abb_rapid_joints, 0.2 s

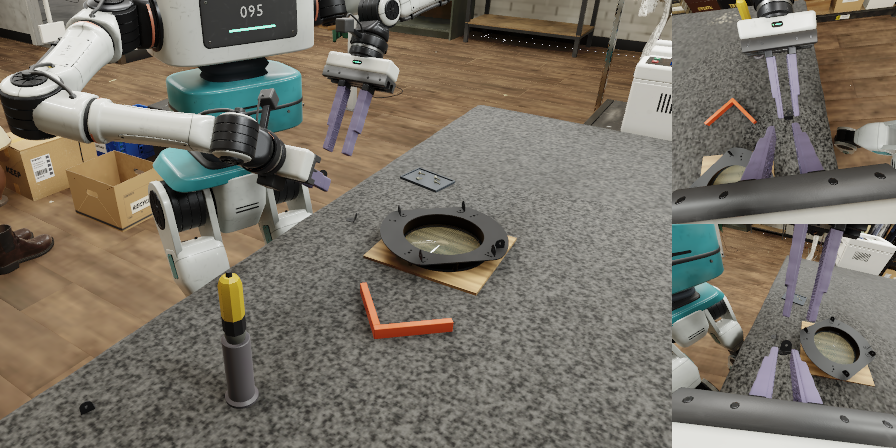R joints 77 40 -87 92 -48 66 -81, 405 -16 936, -35 73 -60, 89 45 3, 21. L joints 111 48 -106 131 -92 49 21, 390 41 987, 23 -50 -84, -90 -44 1, 28. Torso joints 353. Base. Camera 1240 -520 1400, -73 48 -49, 55 84 0
T_ROB_R: MoveAbsJ [77.2,40.1,-87.5,91.5,-47.8,65.6,-80.5], vmax, fine, tool0;
T_ROB_R: g_MoveTo 21.2;
T_ROB_L: MoveAbsJ [110.5,47.8,-106.4,130.9,-91.7,48.5,21.2], vmax, fine, tool0;
T_ROB_L: g_MoveTo 28.4;
Set_torso [352.9];
Set_base [0.0,0.0,0.0];

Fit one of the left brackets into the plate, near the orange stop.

T_ROB_R: MoveAbsJ [76.0,39.5,-86.8,91.4,-46.1,64.4,-79.3], vmax, fine, tool0;
T_ROB_R: g_MoveTo 19.1;
T_ROB_L: MoveAbsJ [109.0,46.1,-107.0,130.7,-95.2,47.2,23.4], vmax, fine, tool0;
